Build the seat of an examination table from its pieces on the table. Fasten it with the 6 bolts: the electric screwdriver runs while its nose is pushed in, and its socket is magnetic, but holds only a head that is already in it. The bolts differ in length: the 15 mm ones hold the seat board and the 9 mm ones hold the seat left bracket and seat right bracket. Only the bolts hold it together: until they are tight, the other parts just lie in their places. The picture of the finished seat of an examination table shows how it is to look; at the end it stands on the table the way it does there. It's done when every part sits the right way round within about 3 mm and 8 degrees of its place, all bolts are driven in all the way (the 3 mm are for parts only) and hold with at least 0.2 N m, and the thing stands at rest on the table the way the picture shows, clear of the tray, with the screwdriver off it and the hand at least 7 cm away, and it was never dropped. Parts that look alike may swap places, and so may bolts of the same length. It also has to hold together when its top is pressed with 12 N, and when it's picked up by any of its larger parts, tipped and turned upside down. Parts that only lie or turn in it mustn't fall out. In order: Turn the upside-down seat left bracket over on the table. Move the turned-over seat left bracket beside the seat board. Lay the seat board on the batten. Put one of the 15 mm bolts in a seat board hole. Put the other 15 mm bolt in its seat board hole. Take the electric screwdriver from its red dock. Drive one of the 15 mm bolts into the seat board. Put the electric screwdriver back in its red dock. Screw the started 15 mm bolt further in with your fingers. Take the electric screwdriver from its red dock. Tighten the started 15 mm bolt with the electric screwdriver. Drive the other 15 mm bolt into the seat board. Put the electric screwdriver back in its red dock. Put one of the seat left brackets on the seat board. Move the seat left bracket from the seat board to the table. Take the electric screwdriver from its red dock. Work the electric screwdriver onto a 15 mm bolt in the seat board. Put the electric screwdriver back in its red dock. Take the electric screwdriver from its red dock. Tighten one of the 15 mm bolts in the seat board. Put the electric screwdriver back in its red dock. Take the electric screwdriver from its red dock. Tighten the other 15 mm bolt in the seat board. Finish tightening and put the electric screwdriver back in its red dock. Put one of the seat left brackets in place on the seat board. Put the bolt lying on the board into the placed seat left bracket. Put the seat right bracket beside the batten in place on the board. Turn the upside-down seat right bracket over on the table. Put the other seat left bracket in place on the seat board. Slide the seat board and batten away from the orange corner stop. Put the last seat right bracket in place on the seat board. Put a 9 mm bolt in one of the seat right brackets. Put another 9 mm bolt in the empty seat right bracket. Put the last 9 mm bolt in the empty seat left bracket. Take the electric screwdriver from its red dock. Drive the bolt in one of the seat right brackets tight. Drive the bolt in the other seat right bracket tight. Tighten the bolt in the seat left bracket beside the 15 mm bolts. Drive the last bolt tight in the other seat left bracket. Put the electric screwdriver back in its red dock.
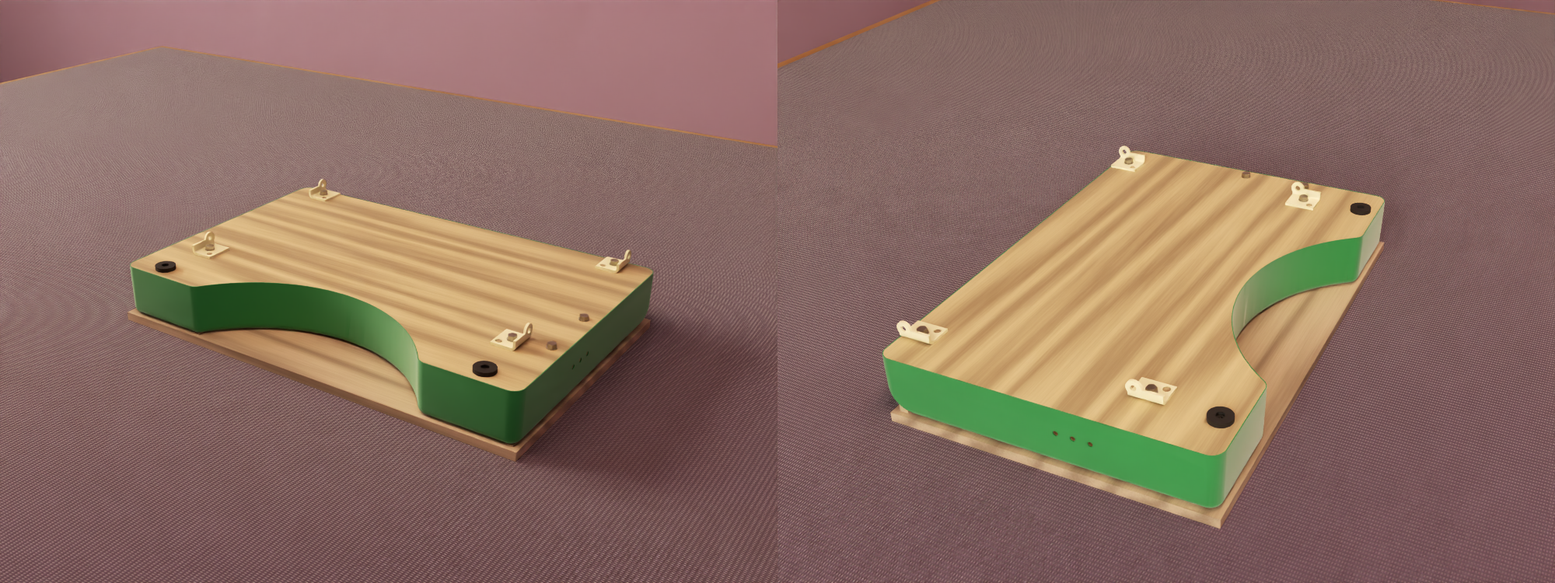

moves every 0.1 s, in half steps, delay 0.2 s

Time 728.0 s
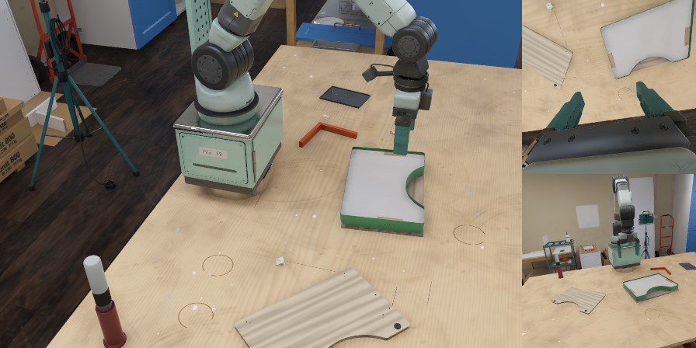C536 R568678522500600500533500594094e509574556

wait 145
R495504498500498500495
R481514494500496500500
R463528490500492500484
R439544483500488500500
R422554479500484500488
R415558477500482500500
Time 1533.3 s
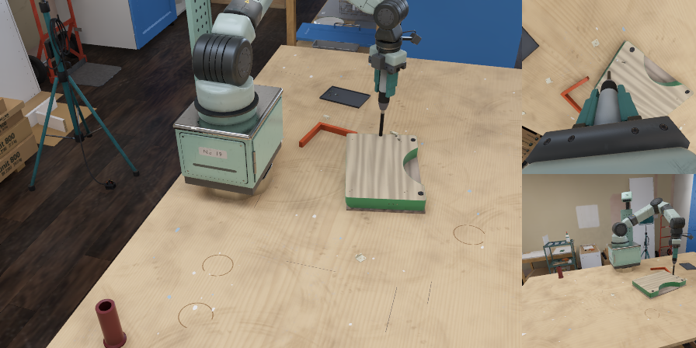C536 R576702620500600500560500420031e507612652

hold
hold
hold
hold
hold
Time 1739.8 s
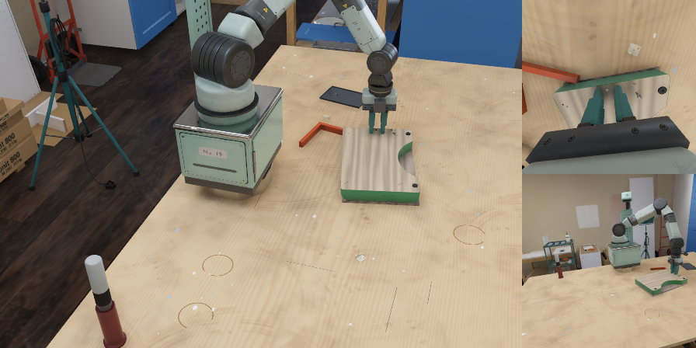C536 R573737626500600500599500488022e525614640

hold
hold
hold
hold
hold
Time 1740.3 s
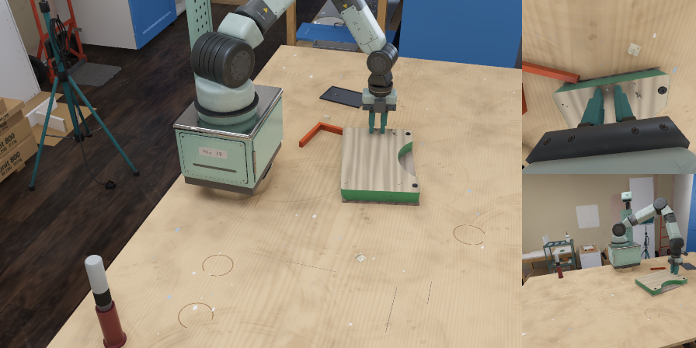C536 R573737626500600500599500488022e525614640

hold
hold
hold
hold
hold
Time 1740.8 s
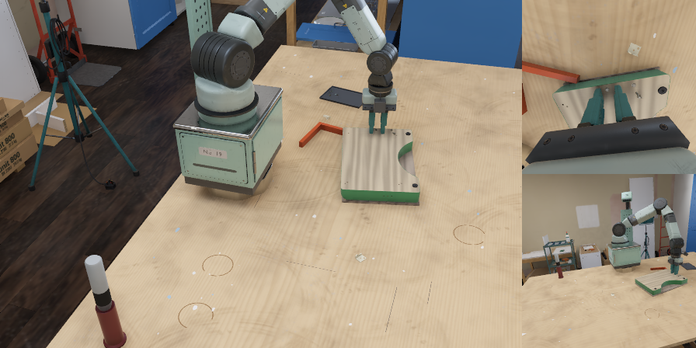C536 R573737626500600500599500488022e525614640

hold
hold
hold
hold
hold
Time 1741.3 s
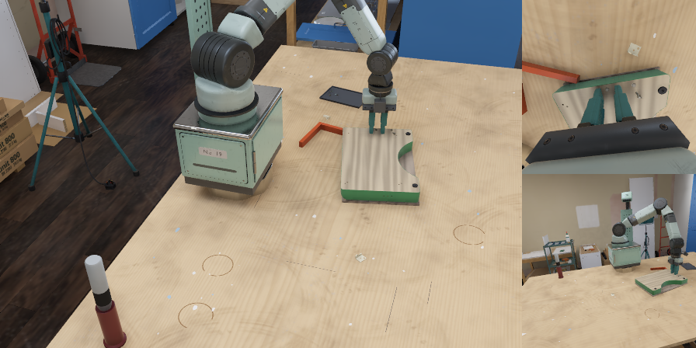C536 R573737626500600500599500488022e525614640

hold
hold
hold
hold
hold
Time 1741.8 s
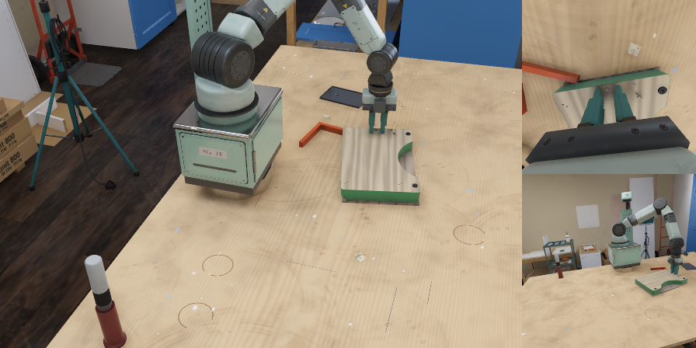C536 R573737626500600500599500488022e525614640

hold
R498514501
hold
R498516501
R498518501
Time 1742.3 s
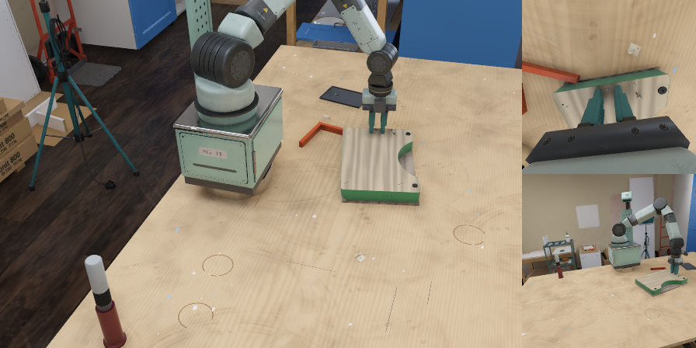C536 R573737626500600500599500488022e525614640

R498520501
hold
hold
hold
hold
